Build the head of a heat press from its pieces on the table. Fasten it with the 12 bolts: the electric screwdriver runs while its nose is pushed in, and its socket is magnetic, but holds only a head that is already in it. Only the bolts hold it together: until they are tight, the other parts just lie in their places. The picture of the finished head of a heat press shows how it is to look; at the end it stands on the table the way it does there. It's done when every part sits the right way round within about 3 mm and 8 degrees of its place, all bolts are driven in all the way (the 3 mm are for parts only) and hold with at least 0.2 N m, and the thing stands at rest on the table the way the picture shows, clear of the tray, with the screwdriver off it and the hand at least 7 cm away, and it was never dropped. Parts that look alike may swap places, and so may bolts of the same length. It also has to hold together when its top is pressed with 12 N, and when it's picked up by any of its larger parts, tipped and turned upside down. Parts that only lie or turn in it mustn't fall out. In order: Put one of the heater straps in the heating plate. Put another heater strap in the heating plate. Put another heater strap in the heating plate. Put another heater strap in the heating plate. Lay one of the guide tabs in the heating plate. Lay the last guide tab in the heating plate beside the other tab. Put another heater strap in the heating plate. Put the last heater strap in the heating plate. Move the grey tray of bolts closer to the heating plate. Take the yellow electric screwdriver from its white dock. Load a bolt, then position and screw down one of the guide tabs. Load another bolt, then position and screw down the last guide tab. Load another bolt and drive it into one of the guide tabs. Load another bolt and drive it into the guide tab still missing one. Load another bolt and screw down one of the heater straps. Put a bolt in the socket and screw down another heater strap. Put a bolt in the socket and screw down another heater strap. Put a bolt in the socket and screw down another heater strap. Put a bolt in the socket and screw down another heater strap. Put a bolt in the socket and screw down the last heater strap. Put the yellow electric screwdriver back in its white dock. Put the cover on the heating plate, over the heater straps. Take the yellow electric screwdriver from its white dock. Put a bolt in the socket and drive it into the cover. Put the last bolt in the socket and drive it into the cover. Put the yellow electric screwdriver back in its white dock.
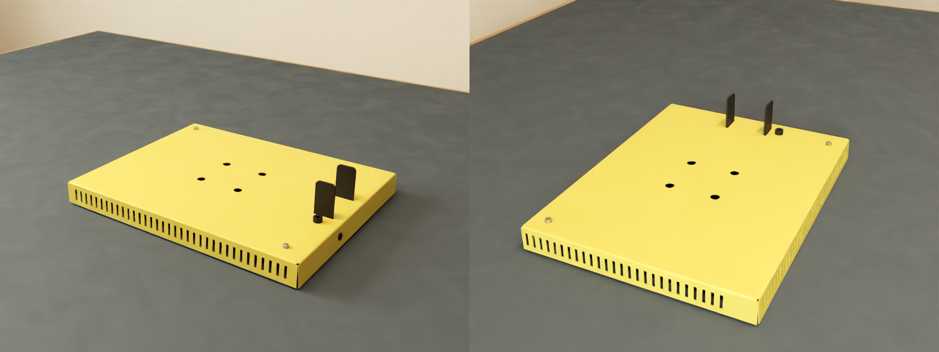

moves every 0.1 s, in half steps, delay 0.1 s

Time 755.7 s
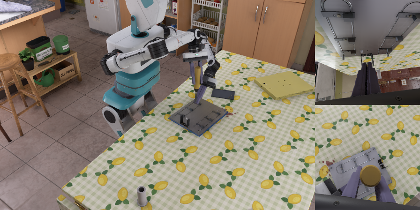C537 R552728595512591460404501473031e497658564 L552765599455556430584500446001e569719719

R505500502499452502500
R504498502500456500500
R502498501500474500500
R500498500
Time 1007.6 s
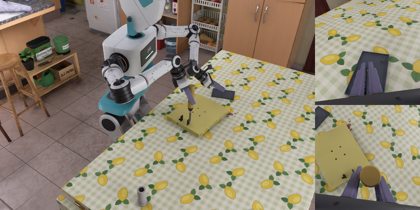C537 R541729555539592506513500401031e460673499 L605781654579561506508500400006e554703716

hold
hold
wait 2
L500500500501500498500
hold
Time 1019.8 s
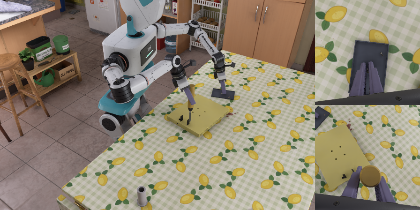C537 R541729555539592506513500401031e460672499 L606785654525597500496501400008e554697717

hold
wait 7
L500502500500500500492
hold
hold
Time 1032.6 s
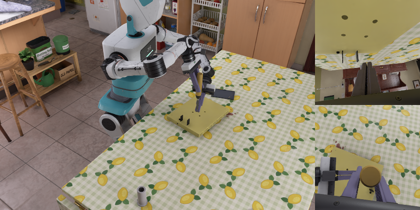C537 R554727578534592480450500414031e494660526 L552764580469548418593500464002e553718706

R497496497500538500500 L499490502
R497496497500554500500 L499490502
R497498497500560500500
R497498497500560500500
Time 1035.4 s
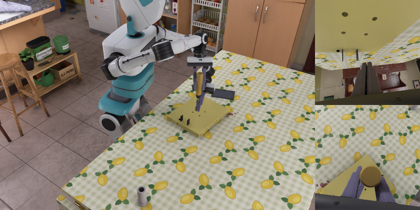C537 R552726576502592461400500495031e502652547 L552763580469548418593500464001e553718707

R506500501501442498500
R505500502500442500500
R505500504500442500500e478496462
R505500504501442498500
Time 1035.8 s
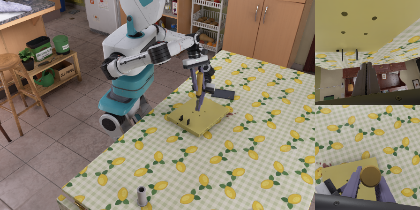C537 R553726577517592465410500457031e498651539 L552763580469547418594499465001e553717707

R505500504501442498500
R505500504501442498500
R503500503503456499500
hold
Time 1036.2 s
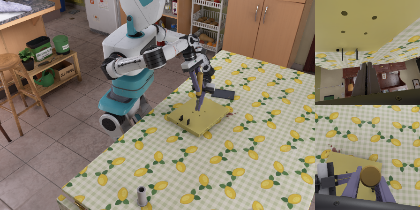C537 R554726578532592477442500418031e493652530 L552763580469547417594499465002e553717707

R501498503
R501498503500500500500
hold
R500498500501500498500
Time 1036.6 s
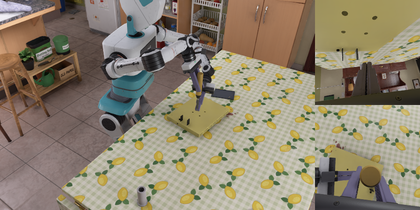C537 R554726578534592480449500414031e492653528 L552763580469547417593499464001e553717707

hold
hold
hold
hold
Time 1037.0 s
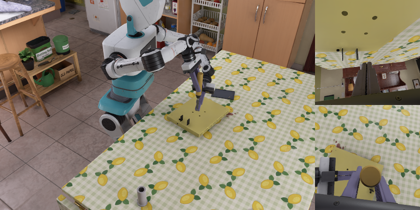C537 R554726578534592480449500414031e492653528 L552763580469547417593499464001e553717707

hold
hold
hold
hold
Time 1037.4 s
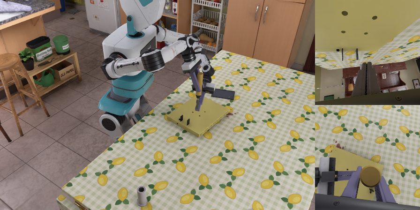C537 R554726578534592481449500414031e492653528 L552763580469547417593500464001e553717707

hold
hold
hold
hold
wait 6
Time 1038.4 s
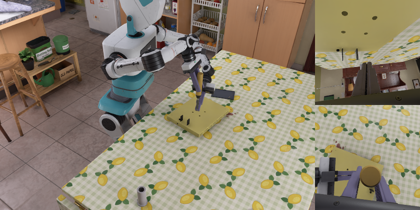C537 R554726578534592481449500414031e492653528 L552763580469547417593499465001e553717707

hold
hold
hold
hold
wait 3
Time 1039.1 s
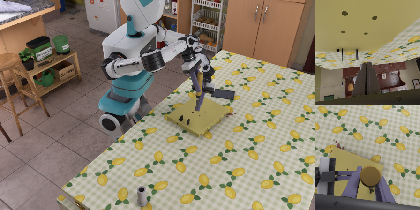C537 R554726578534592481449500414031e492653528 L552763580469547417593499465001e553717707

hold
hold
hold
hold
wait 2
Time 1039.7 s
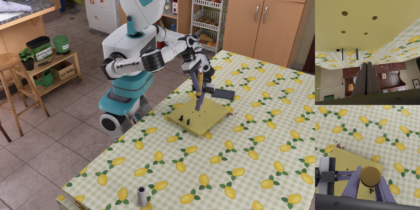C537 R554726578534592481449500414031e492653528 L552763580469547417593499465001e553717707

hold
hold
hold
hold
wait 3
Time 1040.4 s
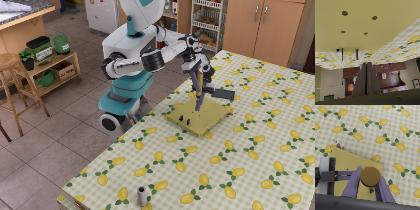C537 R554726578534592481449500414031e492653528 L552763580469547417593499465001e553717707

hold
hold
hold
hold
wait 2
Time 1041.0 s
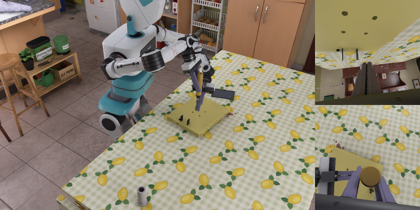C537 R554726578534592481449500414031e492653528 L552763580469547417593499465001e553717707

hold
hold
hold
hold
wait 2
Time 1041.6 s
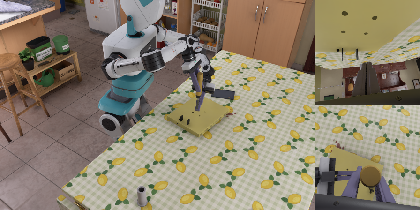C537 R554726578534592481449500414031e492653528 L552763580469547417593500464001e553717707

hold
hold
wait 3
L498502499502500501515
L498502499502500501508
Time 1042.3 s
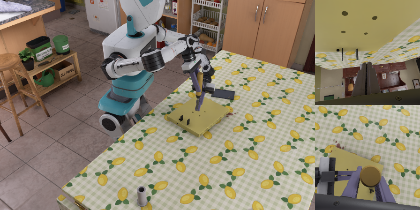C537 R554726578534592481449500414031e492653528 L552763580469547417593499464001e553717707

hold
hold
hold
hold
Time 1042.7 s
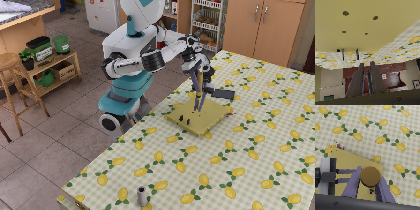C537 R554726578534592481449501414031e492653528 L551763580469548418593500464012e554717706

L505502504
L510516517
L521526531504498500500
L548524541513496499500
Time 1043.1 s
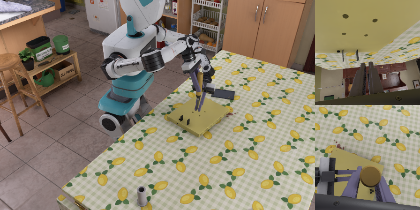C537 R554726578534592481449501414031e492653528 L552764581469548418593500464008e553717707

R505500502500498500500 L571516547522494501505
R519504511500492500500 L586508547530492502500
R539506522499486502500 L595502547534490502503
R563510537499478502500 L599502548534490502500
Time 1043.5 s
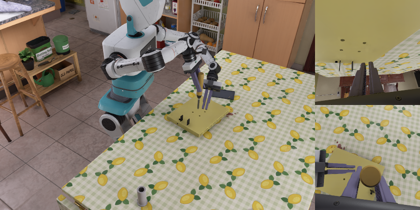C537 R556727579535592482452501412031e493654528 L567768591472559425595506469008e554713708

R581514545502470501500 L598504550532488501500
R590514549503468499500 L598504550536486498500
R593512552501466498500 L594502550538486497500e521452452
R592512554499466497500 L583504563541484496500
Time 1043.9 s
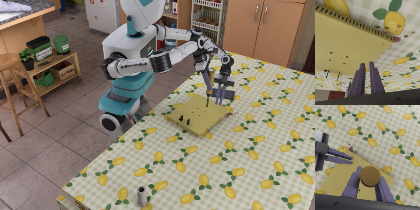C537 R572730588536593489470501405031e501660536 L588769602477577440597513480011e559704701

R589510555499466497500 L572508580544480495503
R587512556500466496500 L558516596544478493500
R578518552500470496500 L545518605545478492504
R558534537500478496500 L532520610546476490500e500466511
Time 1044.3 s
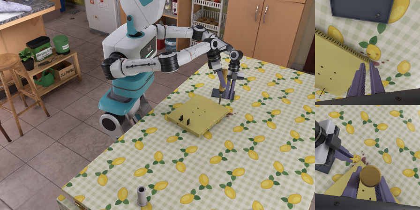C537 R592733599538593498495500400031e510668550 L605771618487593464599514499013e561696695

R538546523502484496500 L523522606542478490500
R517546510 L520534592535482489500
R505536504 L518548574527486492500
R499516502 L511548540515492496500
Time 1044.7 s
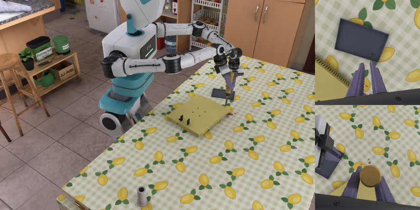C537 R601742605539592504507501400031e514675558 L611776641498600493598503518015e561691698

L502538510
L500520500503500499500
hold
L499500497
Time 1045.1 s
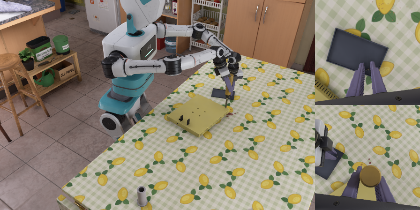C537 R601745605539592504508501400031e514677557 L613784646500600500598500522015e561694696

hold
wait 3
R500498500
hold
hold
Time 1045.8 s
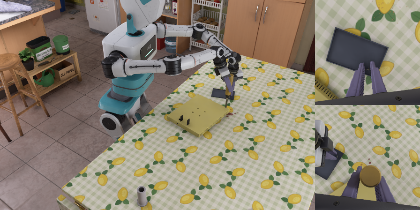C537 R601745605539592504507501400031e514676557 L613784646500600500598500521015e561694696

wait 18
R501500498 L499506497
R503502499 L498514495
R501504498 L498514495
R499506502 L497512497
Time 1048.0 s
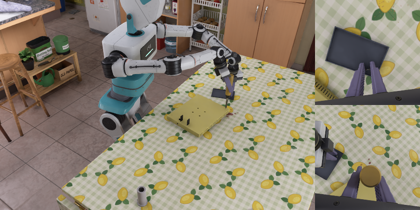C537 R602745605539592504507501400031e514677558 L612785645500600500598500521015e561695695

hold
hold
hold
hold
